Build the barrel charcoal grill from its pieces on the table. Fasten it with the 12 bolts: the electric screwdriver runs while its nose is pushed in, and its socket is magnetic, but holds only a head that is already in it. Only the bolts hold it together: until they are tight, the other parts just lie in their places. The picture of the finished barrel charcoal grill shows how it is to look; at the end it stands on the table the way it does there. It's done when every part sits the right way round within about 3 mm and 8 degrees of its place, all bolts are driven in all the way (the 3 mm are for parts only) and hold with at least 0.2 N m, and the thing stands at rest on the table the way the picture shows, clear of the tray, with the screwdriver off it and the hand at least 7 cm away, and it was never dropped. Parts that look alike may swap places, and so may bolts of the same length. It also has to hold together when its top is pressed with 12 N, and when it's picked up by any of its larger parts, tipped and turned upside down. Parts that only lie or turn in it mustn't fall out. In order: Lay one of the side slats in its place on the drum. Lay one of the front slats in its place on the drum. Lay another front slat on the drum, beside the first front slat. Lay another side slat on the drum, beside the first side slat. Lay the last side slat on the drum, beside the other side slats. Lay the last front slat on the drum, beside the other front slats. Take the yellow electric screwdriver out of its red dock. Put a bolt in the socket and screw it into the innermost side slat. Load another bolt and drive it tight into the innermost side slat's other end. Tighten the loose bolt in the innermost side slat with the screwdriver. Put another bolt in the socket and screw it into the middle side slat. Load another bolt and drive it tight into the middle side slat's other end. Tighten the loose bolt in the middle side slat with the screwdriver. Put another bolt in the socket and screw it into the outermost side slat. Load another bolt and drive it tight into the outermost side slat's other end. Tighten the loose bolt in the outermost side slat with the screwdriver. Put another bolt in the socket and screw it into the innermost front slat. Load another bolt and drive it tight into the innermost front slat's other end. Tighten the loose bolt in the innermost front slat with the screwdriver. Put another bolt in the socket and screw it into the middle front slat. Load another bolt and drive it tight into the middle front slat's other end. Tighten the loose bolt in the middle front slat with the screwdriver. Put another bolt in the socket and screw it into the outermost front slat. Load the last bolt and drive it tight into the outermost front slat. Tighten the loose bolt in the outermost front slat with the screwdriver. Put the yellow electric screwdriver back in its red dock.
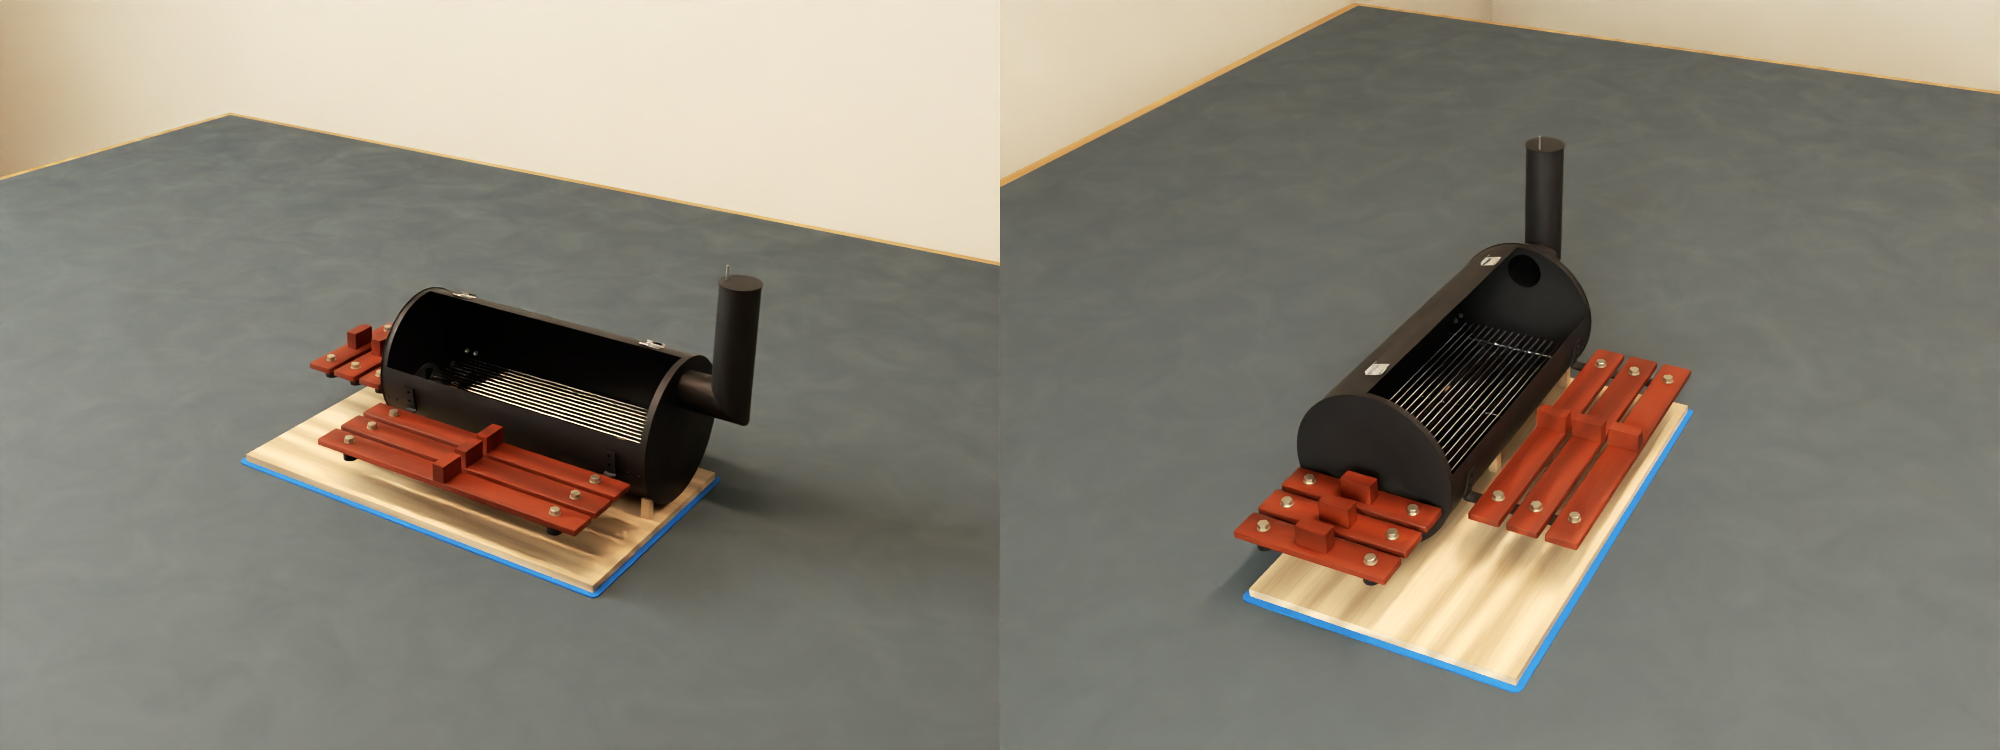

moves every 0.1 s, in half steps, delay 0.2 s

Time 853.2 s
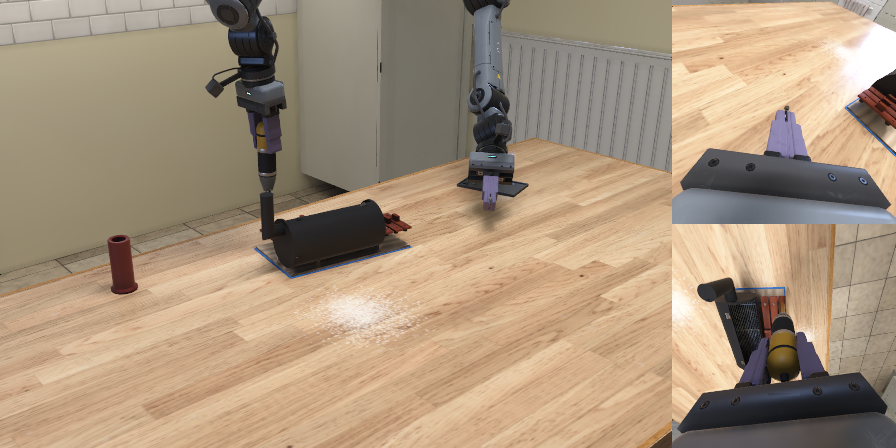C523 R467612614510599508436500577035e408491599 L579650625485545412401500517002e588554731

hold
R501506498
hold
hold
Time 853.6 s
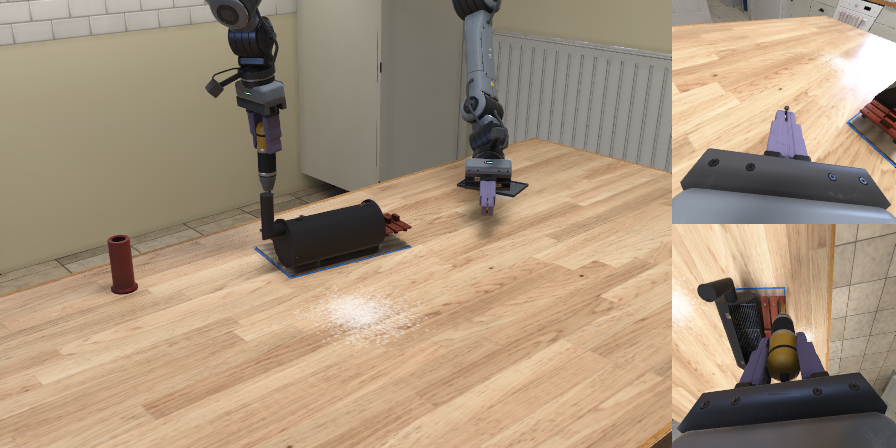C523 R467613614510599508436500577035e408491599 L577649621486543411401501517002e584555727

hold
R502504501 L500500500
hold
hold
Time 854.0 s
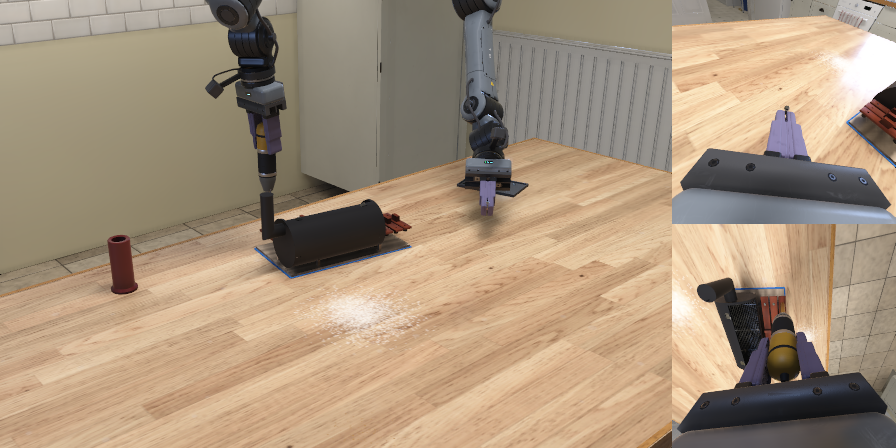C523 R467613614510599508436500577035e409491599 L577649621486543411401501517002e584555727

R500504500
R500506500
hold
hold
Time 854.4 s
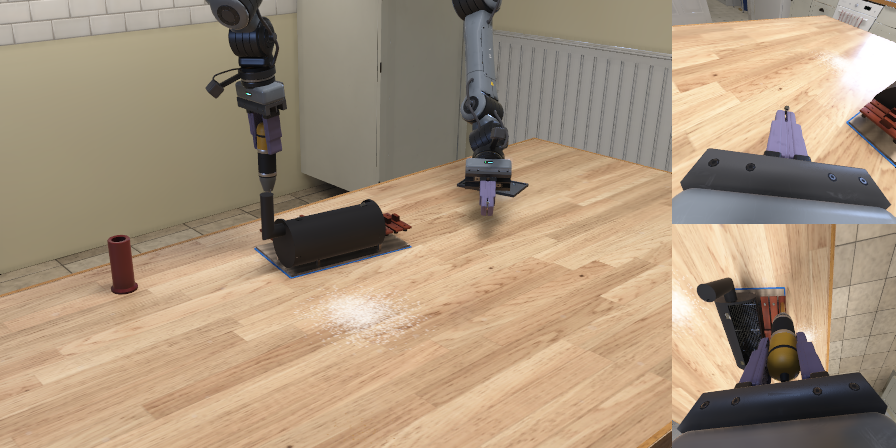C523 R467613614510599508436500577035e409491599 L577649621486543411401501517002e584555727

hold
hold
hold
hold
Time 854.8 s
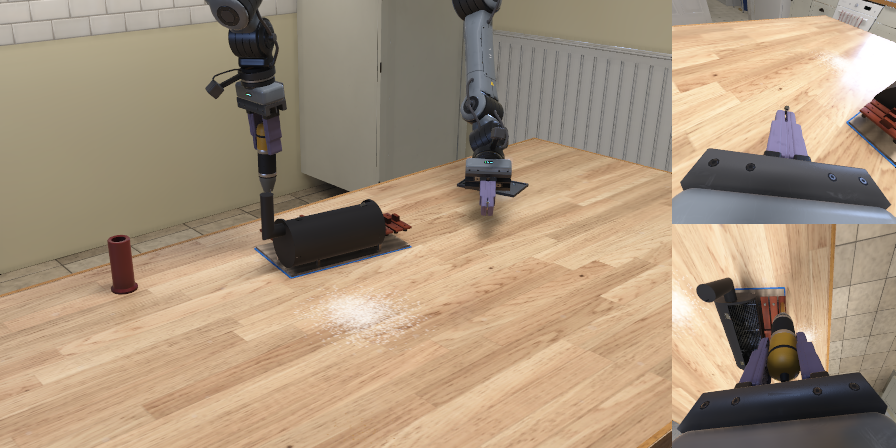C523 R467613614510599508436500577035e409491599 L577649621486543411401501517002e584555727

hold
R500506500
hold
hold
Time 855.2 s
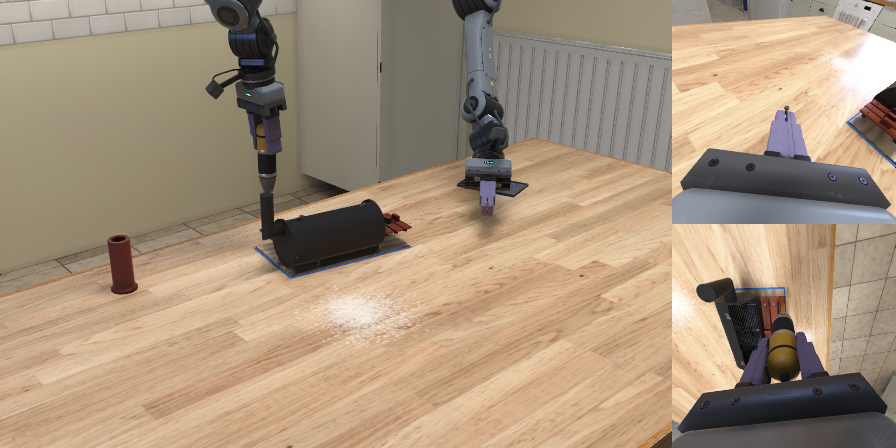C523 R467613614510599508436500577035e409491599 L577649621486543411401501517002e584555727

hold
hold
hold
hold
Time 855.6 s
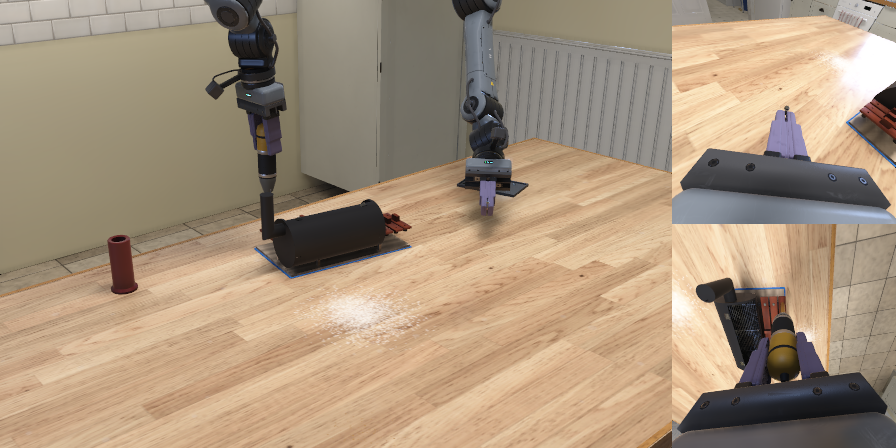C523 R467613614510599508436500577035e409491599 L577649621486543411401501517002e584555727

hold
hold
hold
hold
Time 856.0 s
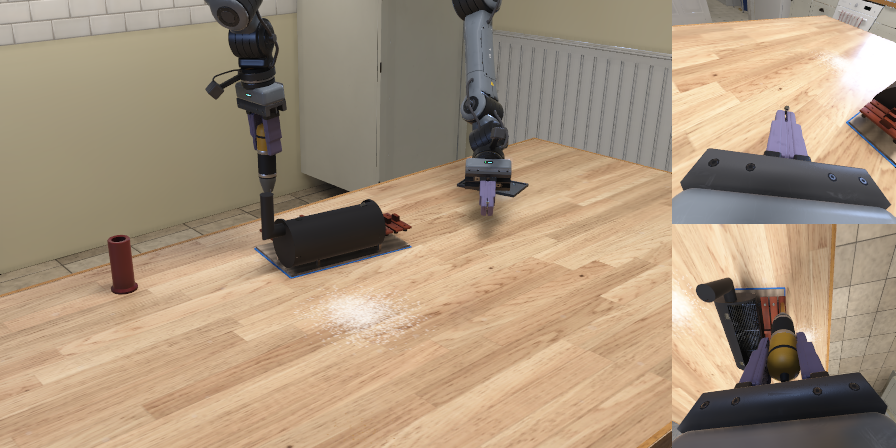C523 R467613614510599508436500577035e409491599 L577649621486543411401501517002e584555727

hold
hold
hold
hold
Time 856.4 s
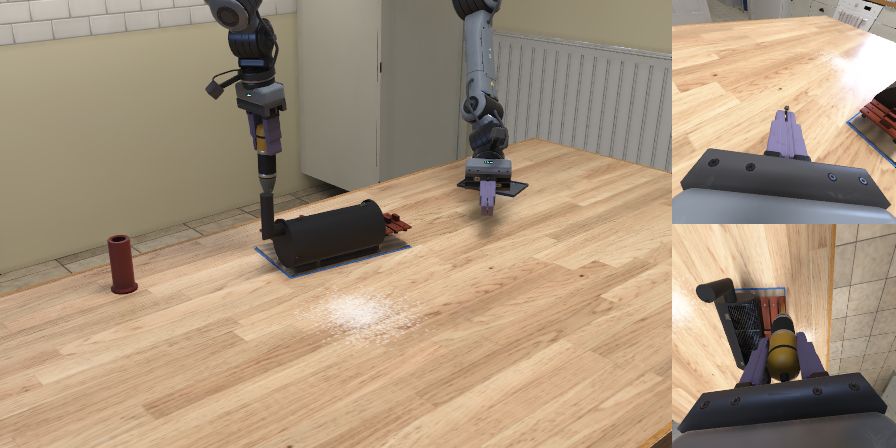C523 R467613614510599508436500577035e409491599 L577649621486543411401501517002e584555727

hold
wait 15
R500502500
R500498500
R500496500
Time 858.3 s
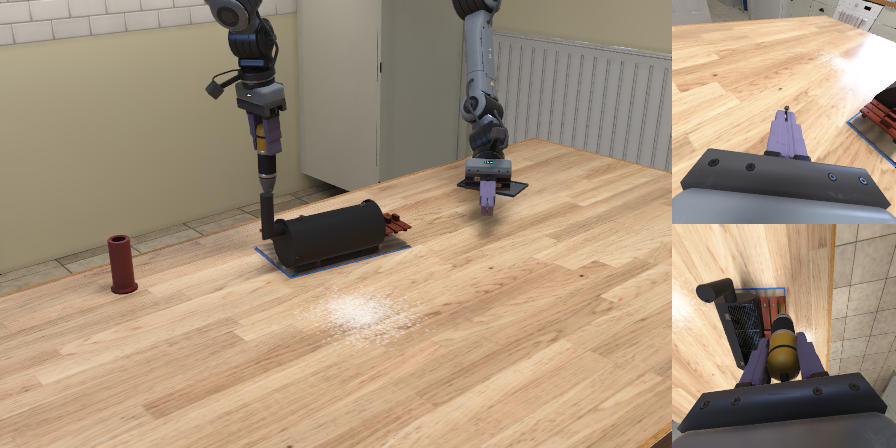C523 R467613614510599508436500577035e409491599 L577649621486543411401501517002e584555727

R500496500
R501492498
R503484499
R504466500501500498500
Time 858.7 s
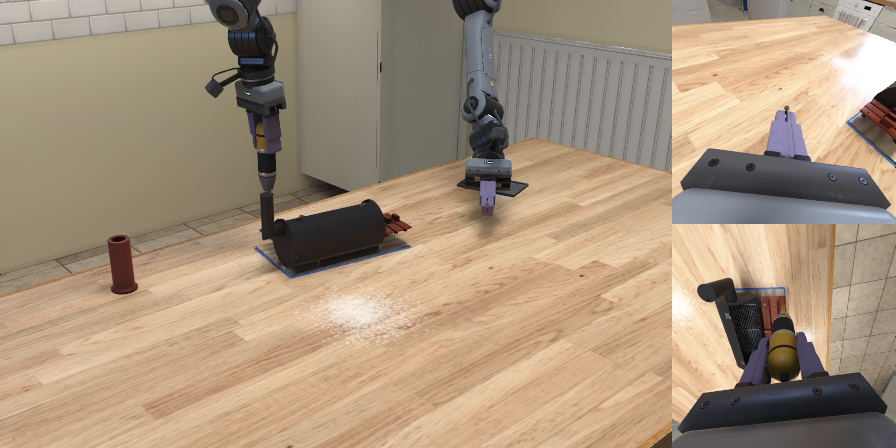C523 R467612614510599508436501577035e408491599 L577649621486543411401501517002e584555727

R509450506503500497500
R534448522511500489500
R567454537516500481500
R584468548514500482500
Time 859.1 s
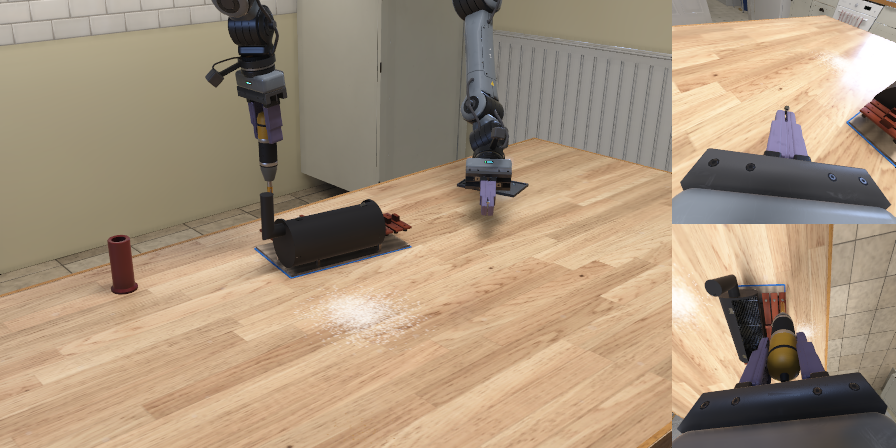C523 R469604615512599510436500577035e405487601 L577649621486543411401501517002e584555727

R587482551509500488500e551520464
R587492551499500502500
R585500546488500515500
R567522537485500518500
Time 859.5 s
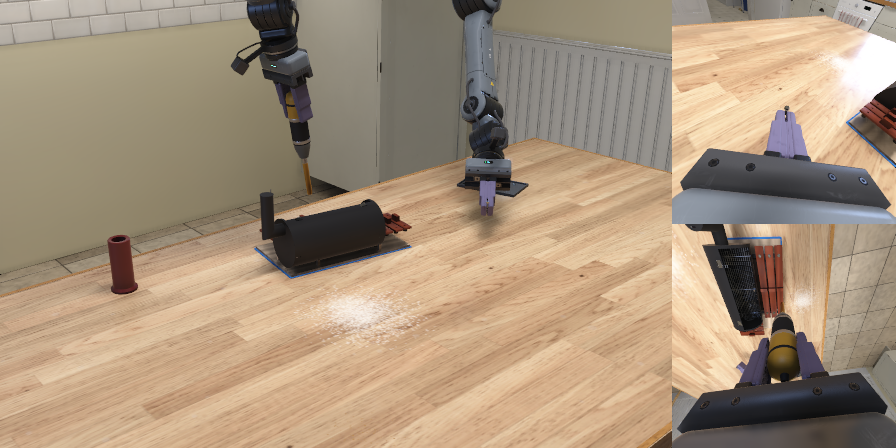C523 R487599626522596518436500577035e416492594 L577649621486543411401501517002e585555727

R545546526488500515500
R520548514493500508500
R505534504497500503500
R499520497
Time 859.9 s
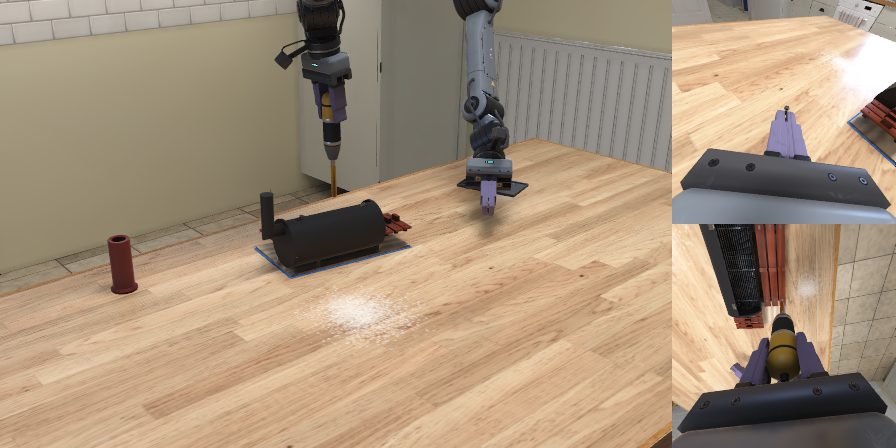C523 R500607634511599508436501577035e441503587 L578649621486543411401501517002e585555727

R501512498
R501506498
R498504499
R498504499
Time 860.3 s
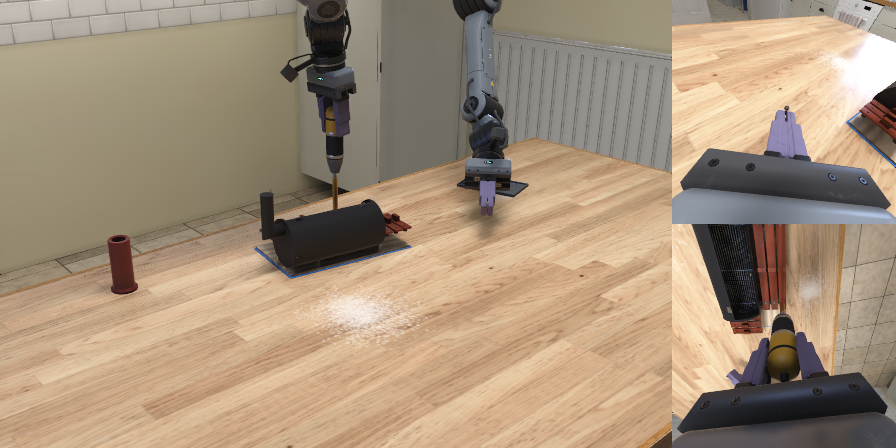C523 R500610634510599507436501577035e442505587 L577649621486543411401501517002e585555727

hold
R500500500
R498502499
R501502498
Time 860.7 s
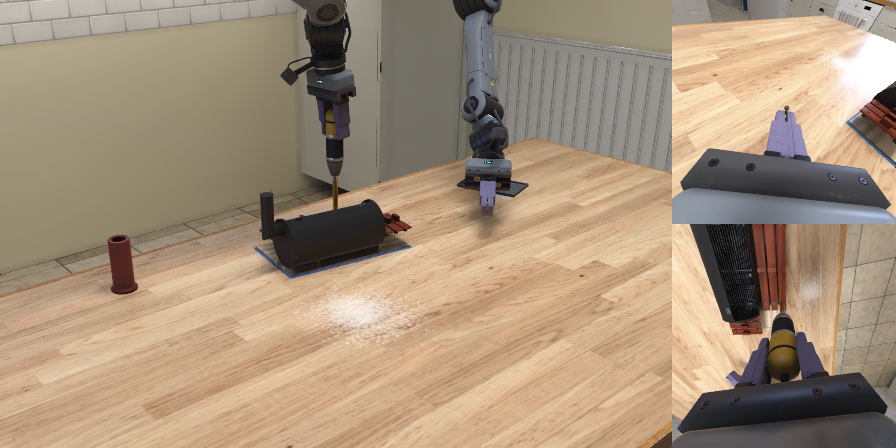C523 R500611634510599507436501577035e442506587 L577649621486543411401501517002e585555727

R501502496
R500502496
R495502496
R494502500
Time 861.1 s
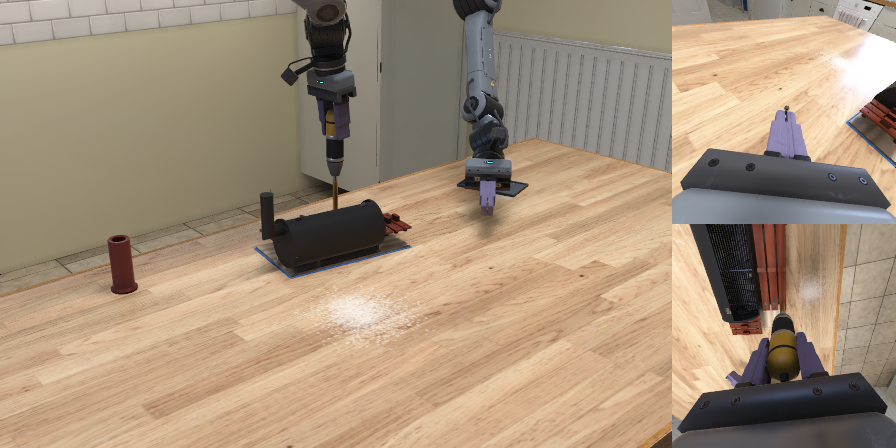C523 R500611633510599508436500577035e442506587 L577649621486543411401501517002e585555727

R495502507
R501502509
R504502506
R506502500
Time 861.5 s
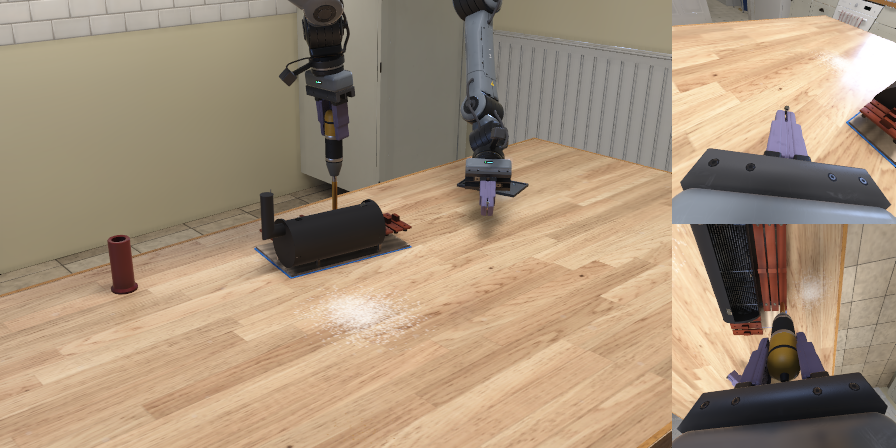C523 R500611634510599507436501577035e442506587 L577649621486543411401501517002e585555727

R506500496
R502500494
R500500496
R497500497
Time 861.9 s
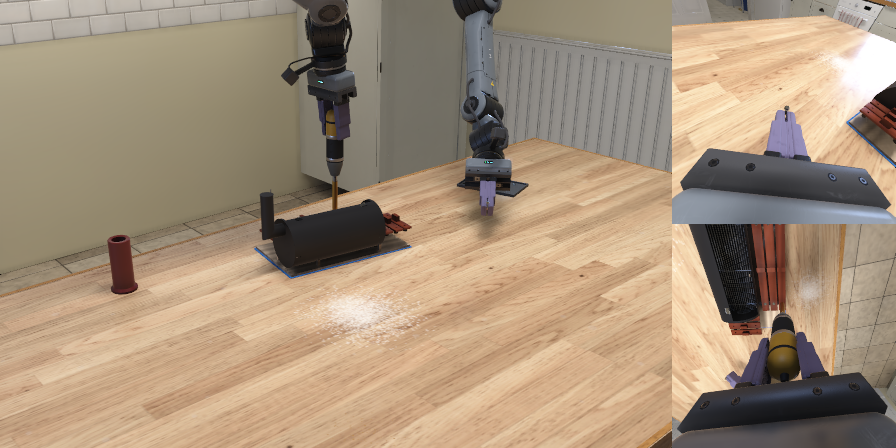C523 R500611634509599508436500577035e443506587 L577649621486543411401501517002e585555727

R496500500
R497500501
R500500504
R504500501
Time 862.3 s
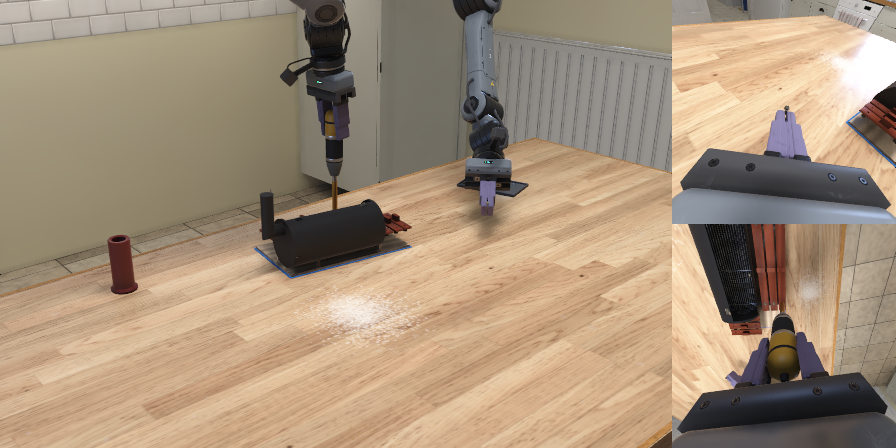C523 R500611634511599508436501577035e441506588 L577649621486543411401501517002e585555727

R504500500
R503500497
R501500496
R501500498501492498500e503494497
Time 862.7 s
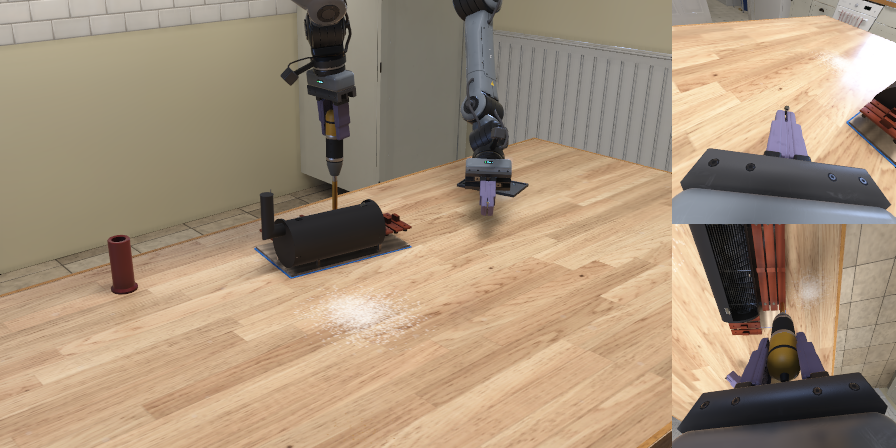C523 R500611634509599508436500577035e443506587 L577649621486543411401501517002e585555727

R500500500498480499500 Le496498499
R499500502498474499500
R500500500498474499500
R500500500500474500500
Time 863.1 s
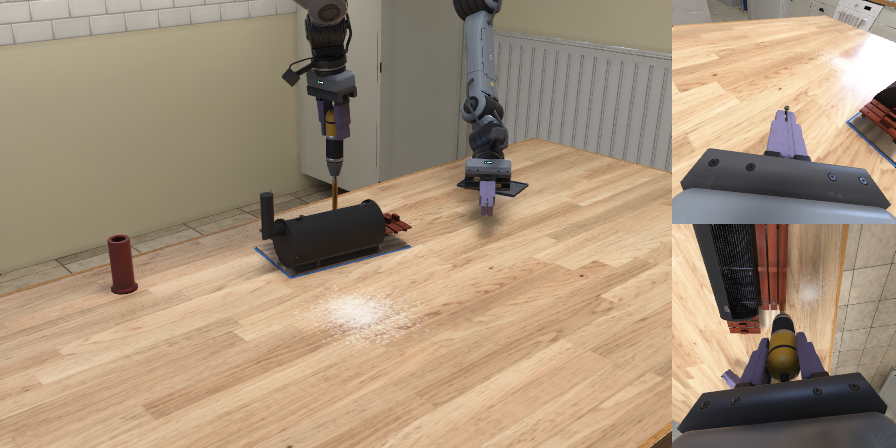C523 R500611634509599509429500570035e444505587 L578649621486543411401501517002e584555727

R500502500498474499500
R499502502499472497500
R500500500501474498500
R500500500500474500500
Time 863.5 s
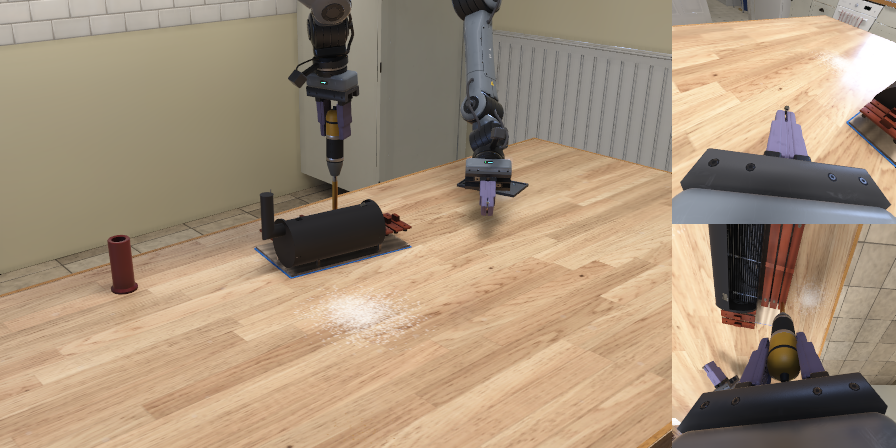C523 R500612634507599510415501552035e446504586 L577649621486543411401501517002e584555727

R500502500498474499500
R500502500498474499500
R500500500500474500500
R500500500500474500500
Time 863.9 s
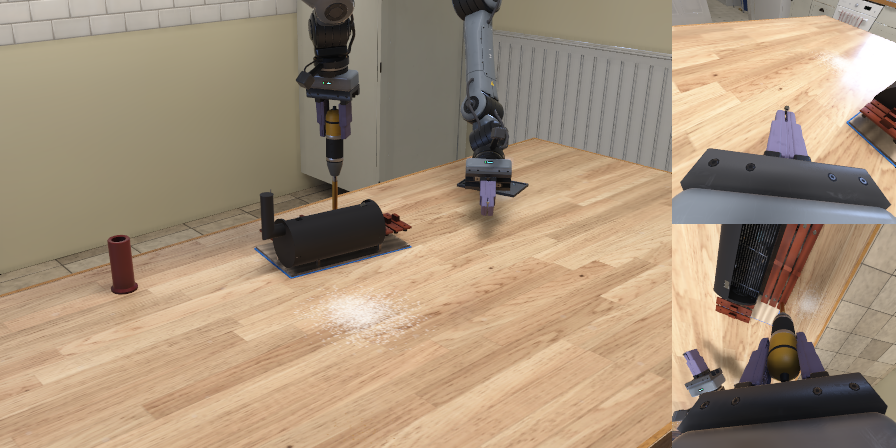C523 R500612634505599511407500536035e448504586 L577649621486543411401501517002e584555727

R500502500501474498500
R500502500499474497500
R499500502498474499500e517496496
R499500502500474500500
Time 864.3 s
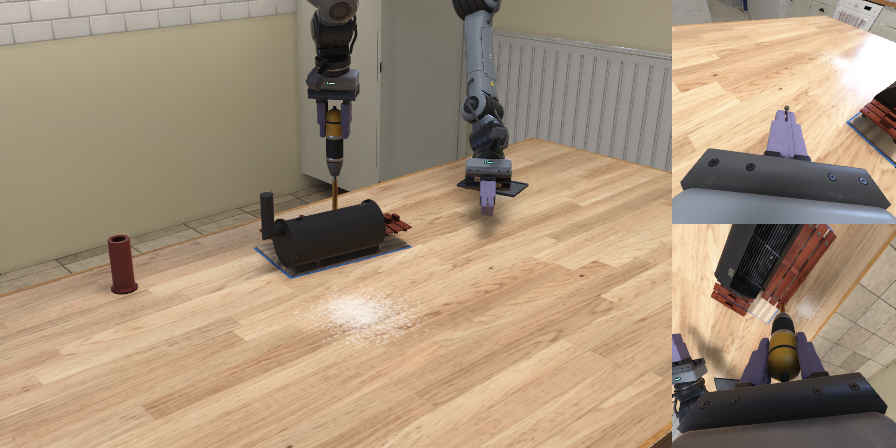C523 R500612633502599513401500514035e450504585 L577649621486543411401501517002e584555727

R500502500500474500500
R500502500500474500500
R499502502500474500500
R499500502501474498500
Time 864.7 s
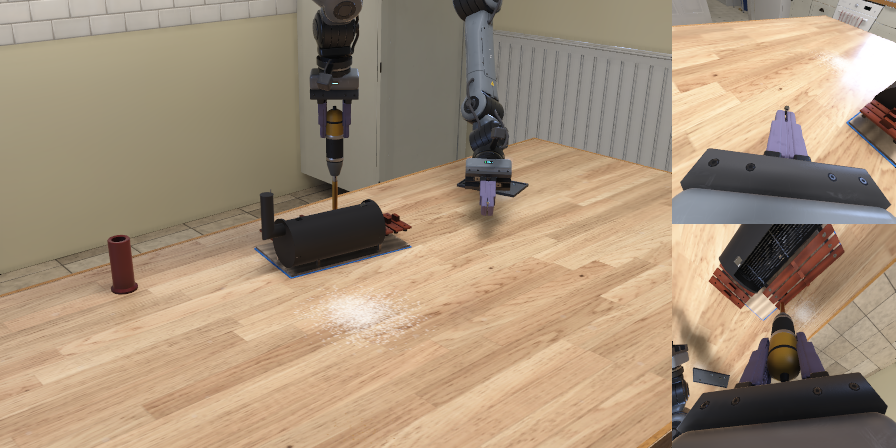C523 R500612633500599513400500496035e453503585 L577649621486543411401501517002e585555727

R499500502501474498500
R499500502500474500500
R500502500500472500500
R500502500501472498500e516494498
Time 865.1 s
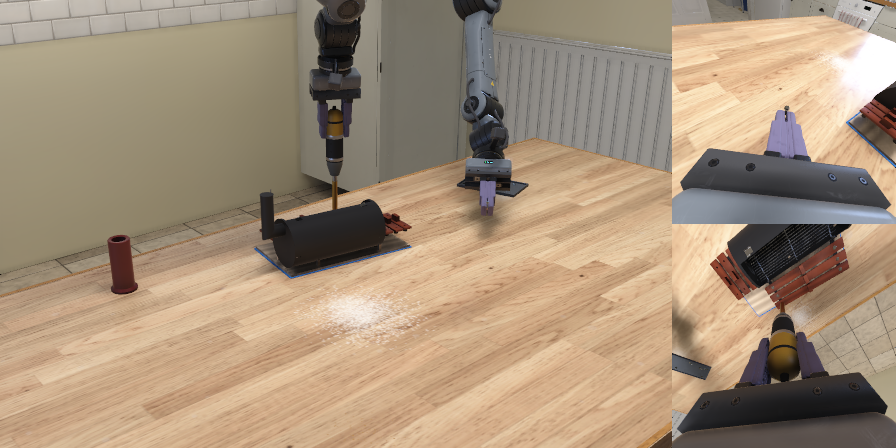C523 R500611633497599512403500474035e456502584 L577649621486543411401501517002e585555727

R500502500501474498500 Le497498497
R500502500500484500500
R502502501500494500500
hold
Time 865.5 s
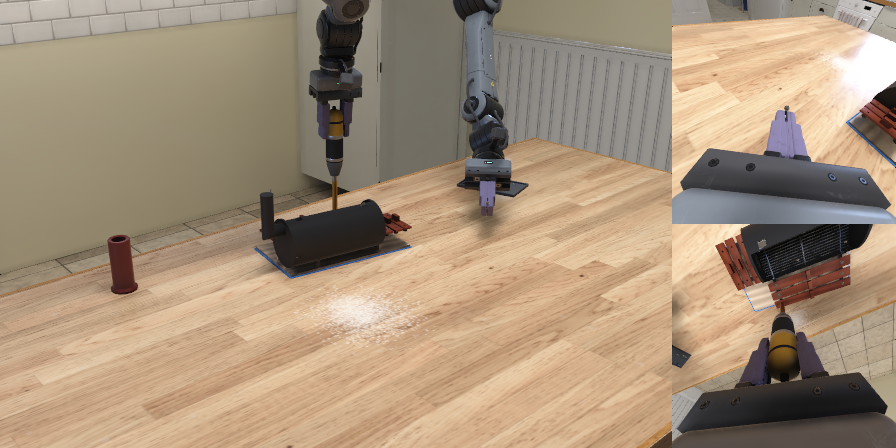C523 R500611633495599511409500458035e459501584 L577649621486543411401501517002e584555727

hold
hold
hold
hold
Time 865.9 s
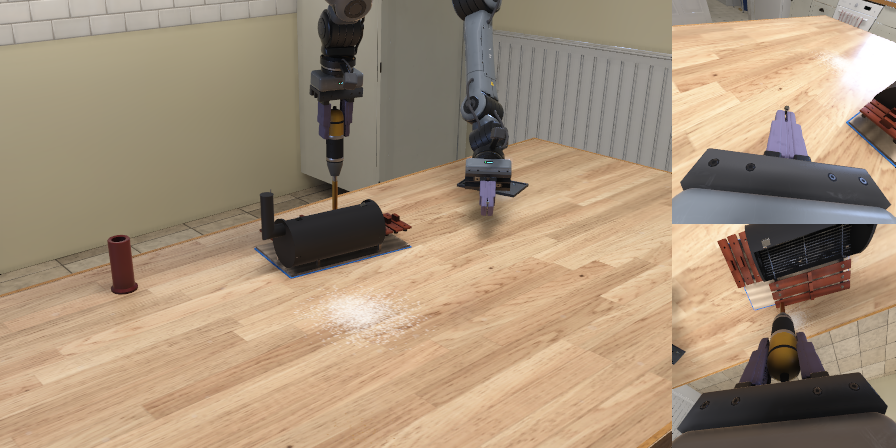C523 R500612633495599511410500456035e460501584 L577649621486543411401501517002e584555727

hold
hold
hold
R500500500
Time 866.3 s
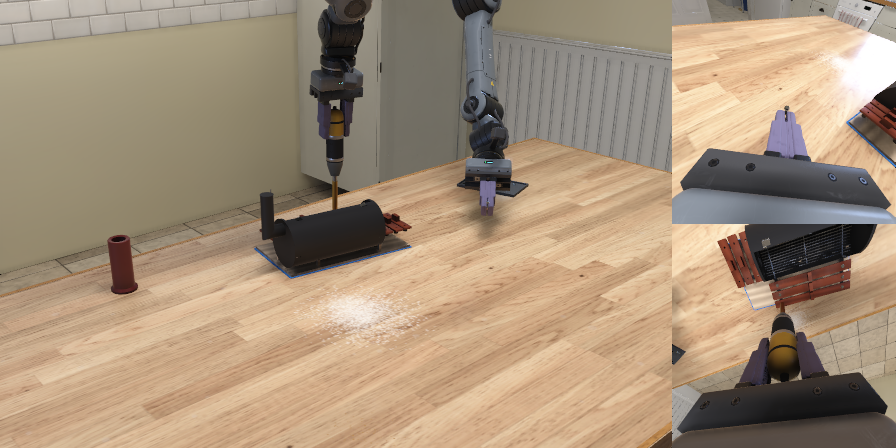C523 R500612633494599511410500456035e460501584 L577649621486543411401501517002e584555727

R500496500
hold
hold
hold
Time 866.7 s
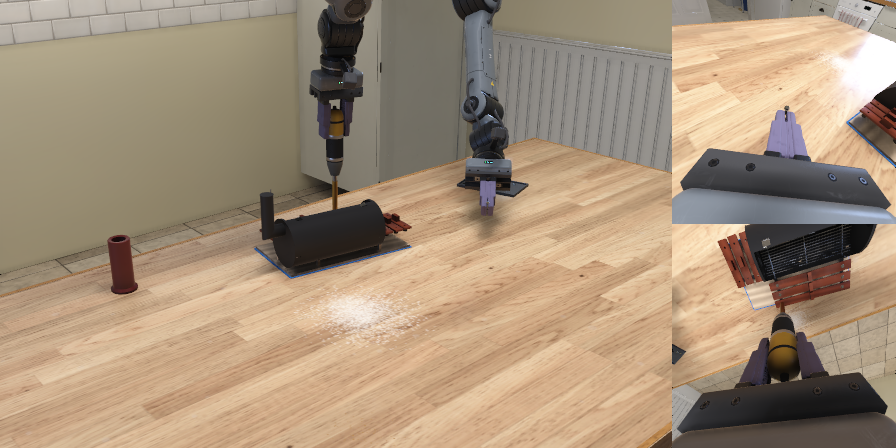C523 R500611633495599511410500456035e459501584 L577649621486543411401501517002e584555727

R500500500
R501502503
hold
R503502503
R504502500
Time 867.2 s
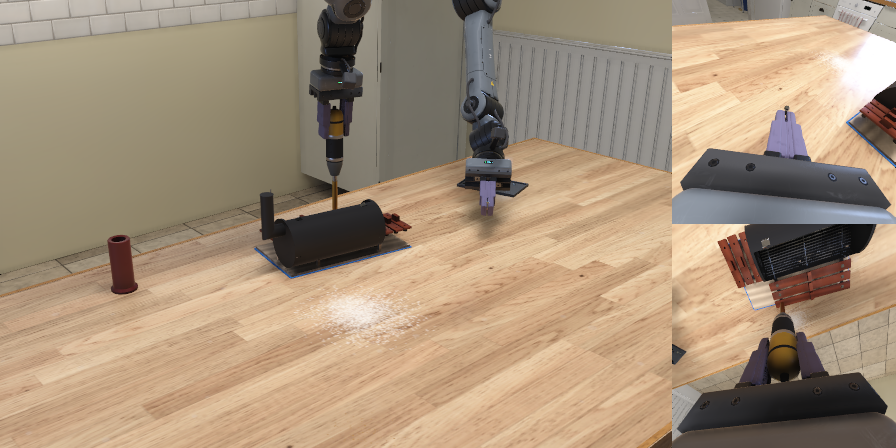C523 R500611633495599511410500456035e460501584 L577649621486543411401501517002e584555727

R504500495
R500500494
R497502497
R494502500499500497500
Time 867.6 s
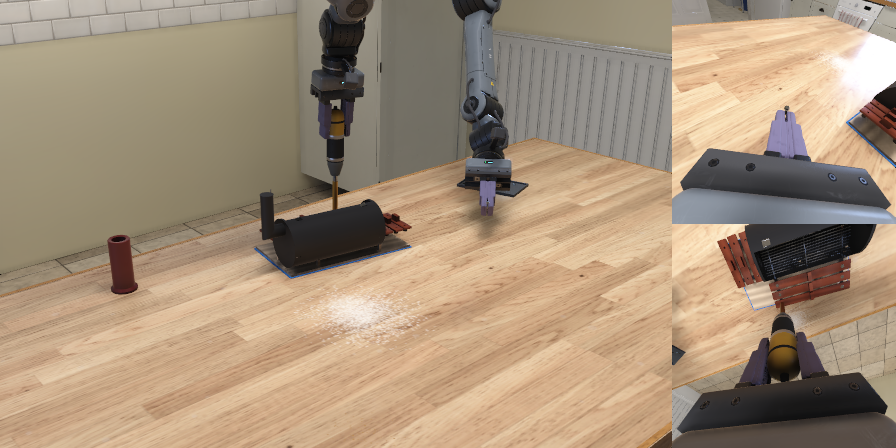C523 R500611633494599512410500456035e459501584 L577649621486543411401501517002e584555727

R497502503
R500502506
R504500506
R506500502
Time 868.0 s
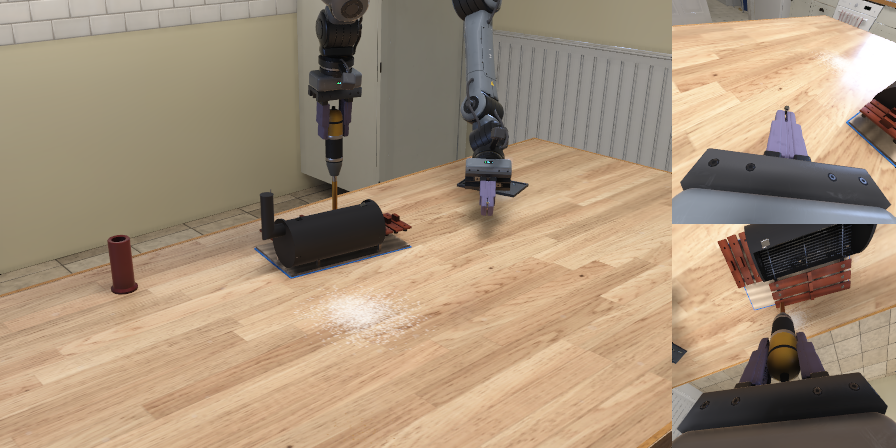C523 R499612633496599511410501457035e458501584 L577649621486543411401501517002e584555727

R504500500
R503500497
R500500496
R499500497
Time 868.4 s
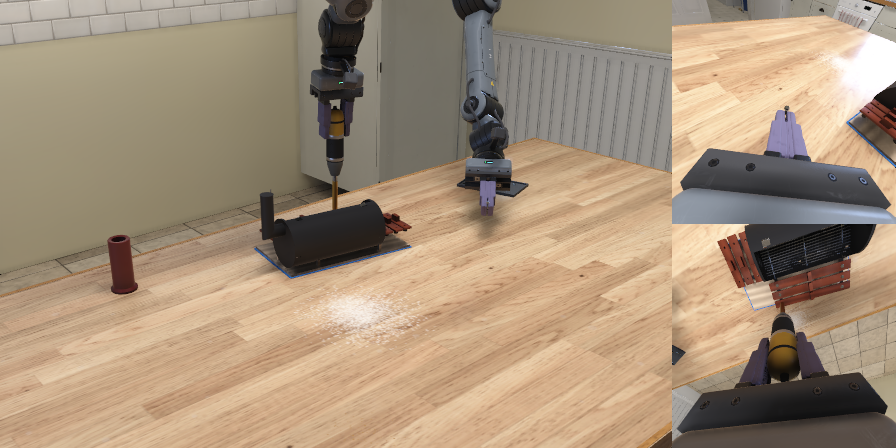C523 R500612633494599511410500456035e460501584 L577649621486543411401501517002e584555727

R497498501
R497498503
R499496504
R503498503
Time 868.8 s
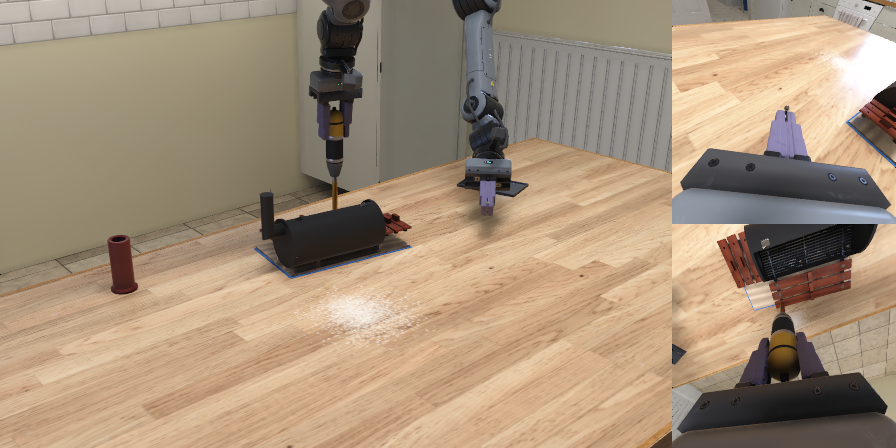C523 R499612633495599511410501456035e458501584 L577649621486543411401501517002e584555727

R504498501500506500500
R503498499503516499500
R501498498503524499500
R502498501501528498500
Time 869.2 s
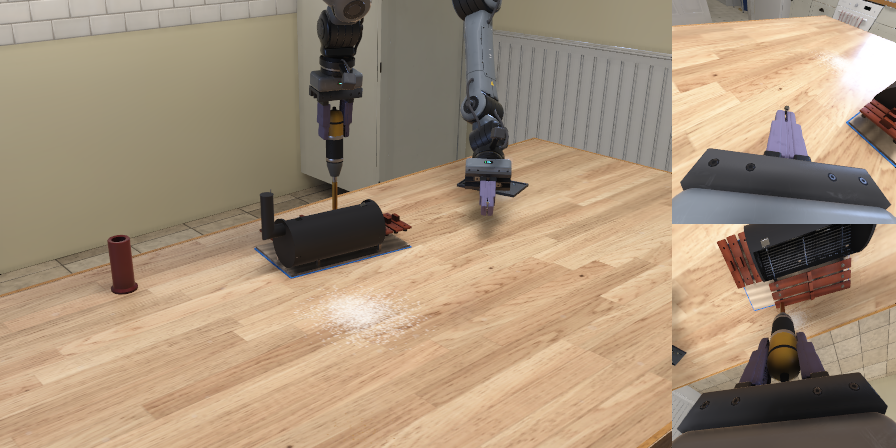C523 R500612633495599511408500460035e458502584 L578649621486543411401501517002e584555727

R502498501500528500500
R503498499500526500500
R503498499501526498500
R502498501501526498500
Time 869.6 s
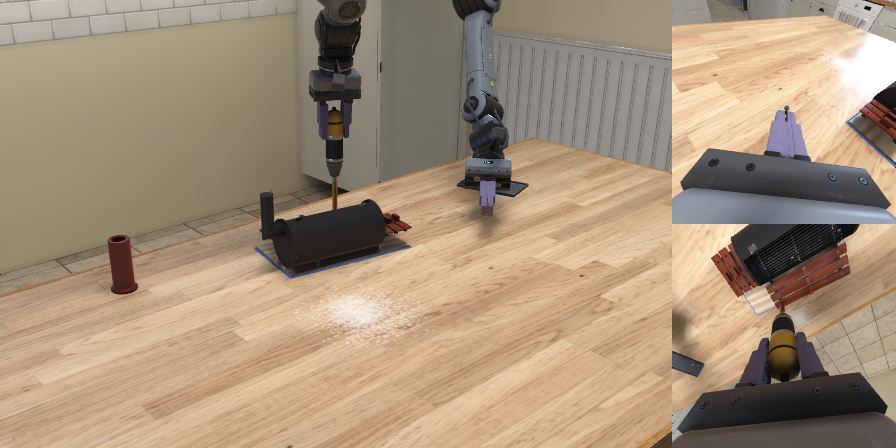C523 R500612633498599512402500479035e455503585 L577649621486543411401501517002e584555727

R502498501501526498500
R503498499500526500500
R503498499500526500500
R503498499501526498500
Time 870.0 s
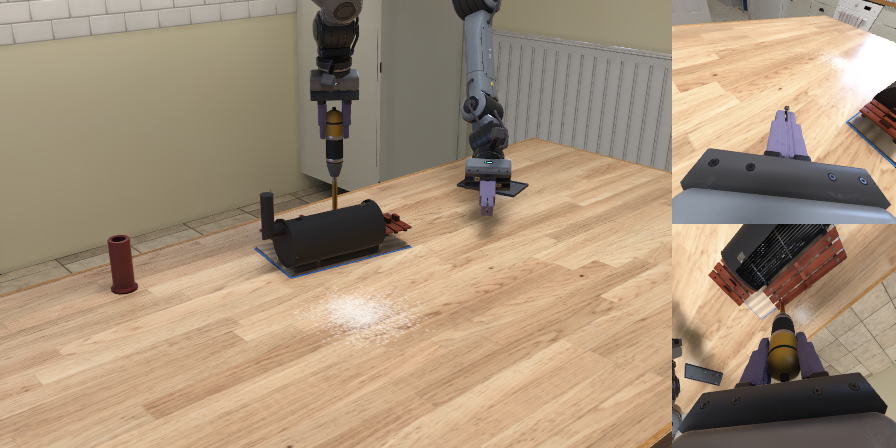C523 R500612633501599512400501500035e452503585 L577649621486543411401501517002e584555727

R501498498501526498500e489498500
R503498499501526498500 Le500500500
R503498499500526500500
R503498499498526499500
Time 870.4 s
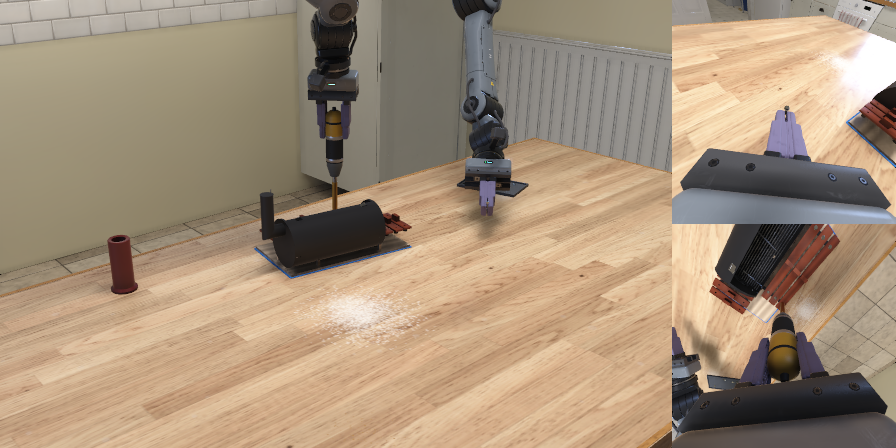C523 R500612633503599512403500522035e449503585 L577649621486543411401501517002e585555727

R501498498499526497500
R501498498501526498500
R503498499501526498500
R503498499498526499500
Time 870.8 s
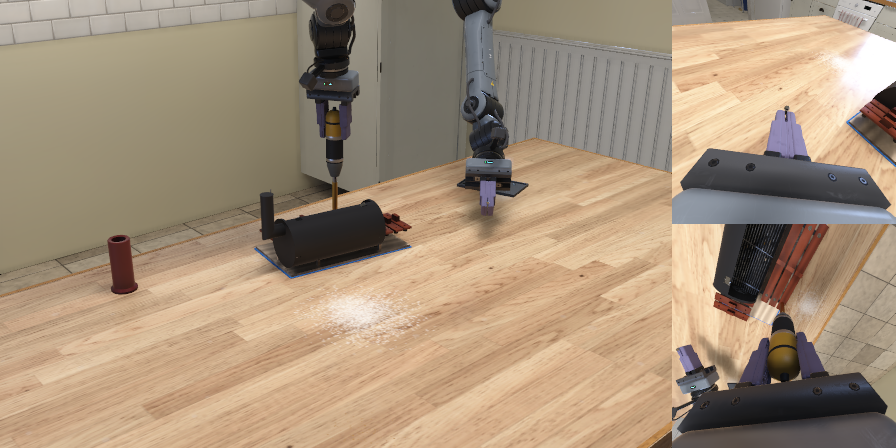C523 R500612633506599511408501539035e447504586 L577649621486543411401501517002e584555727

R503498499498526499500
R501498498501526498500
R501498498501526498500
R501498498498526499500
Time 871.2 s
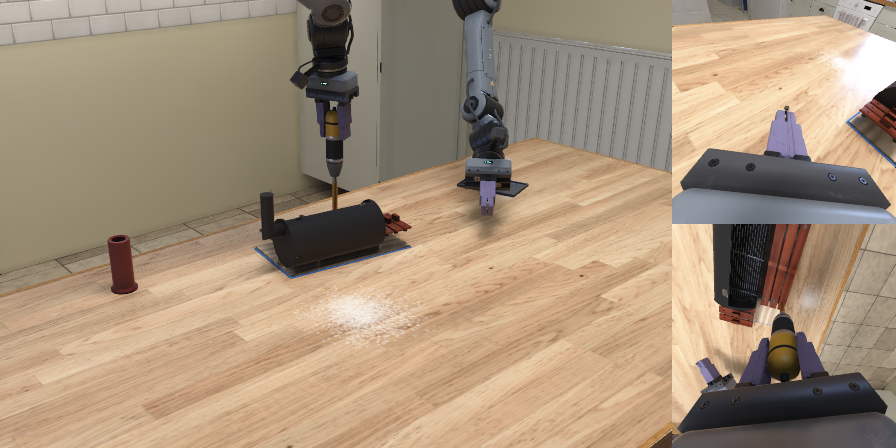C523 R500612634507599510418500557035e444505587 L577649621486543411401501517002e584555727

R503498499498526499500
R503498499500526500500
R501498498500520500500
R501498498
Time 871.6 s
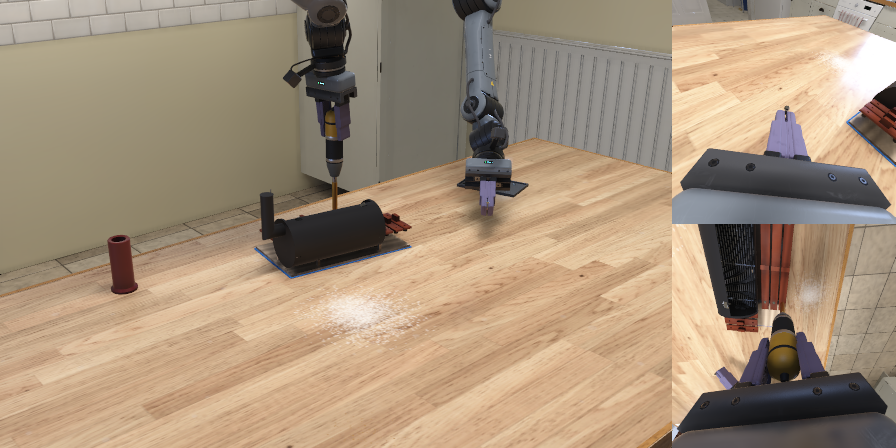C523 R500612634509599508431501572035e443506587 L577649621486543411401501517002e584555727

R501498498498502499500
hold
hold
hold
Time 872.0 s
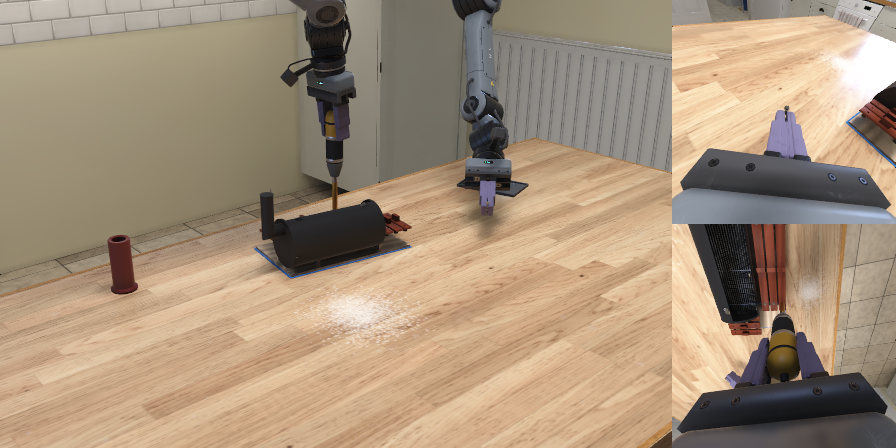C523 R500612634510599508436500577035e442506587 L577649621486543411401501517002e584555727

hold
hold
hold
hold
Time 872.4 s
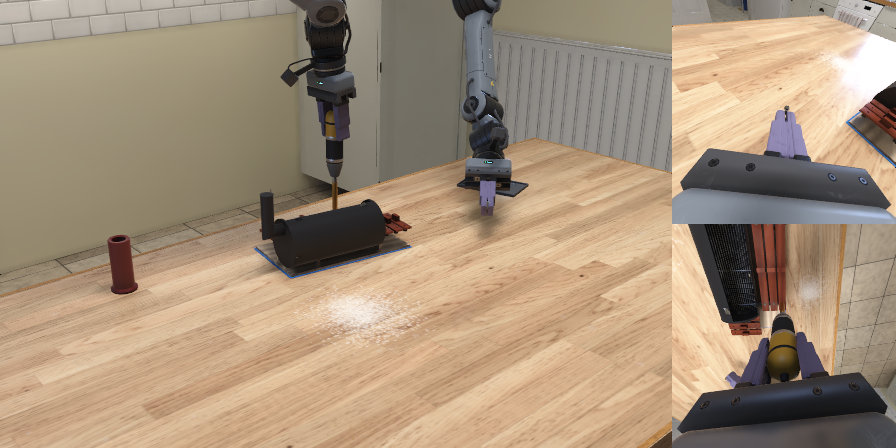C523 R500612634510599508436500577035e442506587 L577649621486543411401501517002e584555727

hold
R501500498
R498502499
R498504499
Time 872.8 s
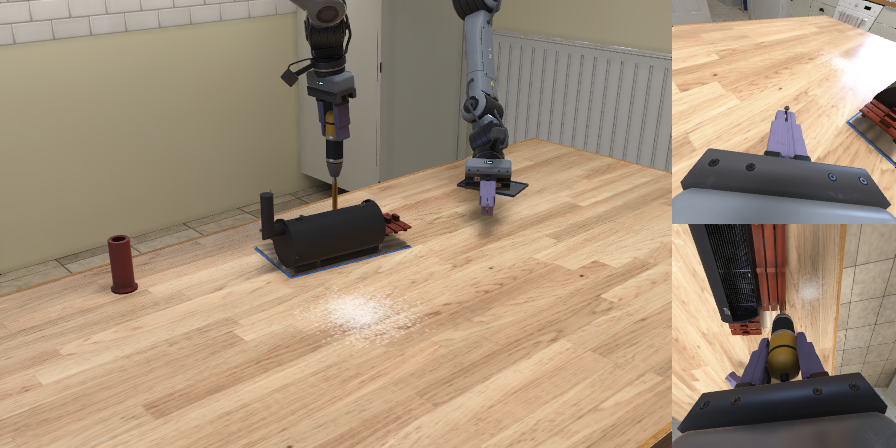C523 R500612634510599508436500577035e442506587 L577649621486543411401501517002e584555727

R500506500
R501506498
R501506498
hold
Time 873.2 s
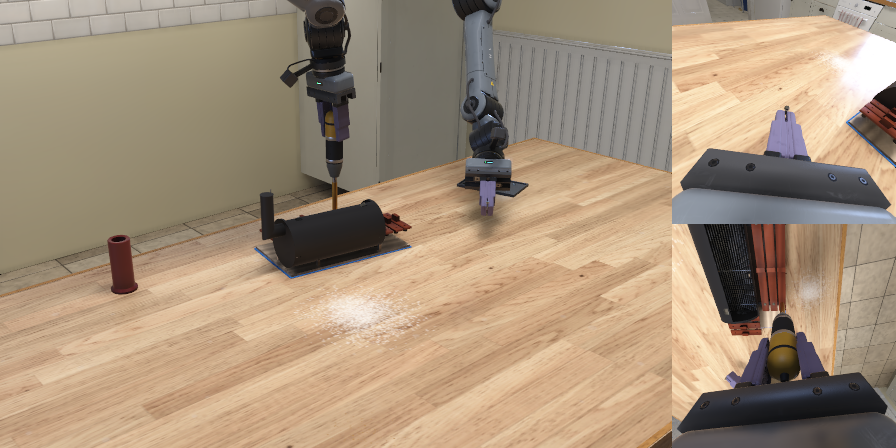C523 R500612634510599508436500577035e442506588 L577649621486543411401501517002e584555727

hold
hold
hold
hold
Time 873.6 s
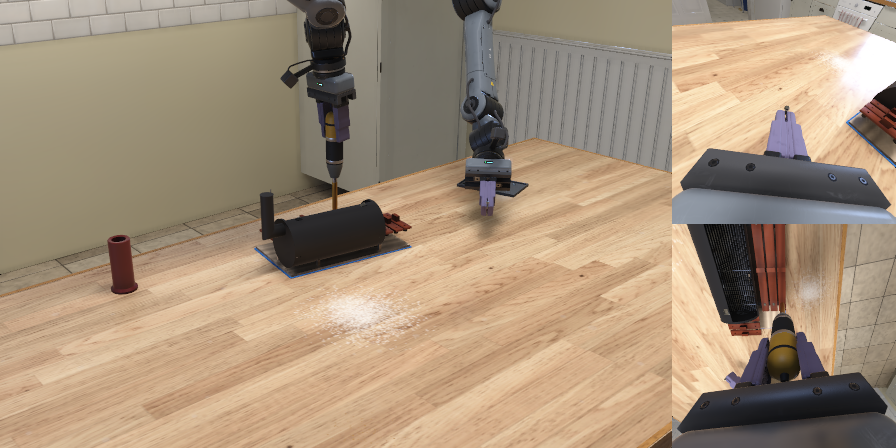C523 R500613634510599508436500577035e442507588 L577649621486543411401501517002e584555727

R501506498
hold
hold
hold
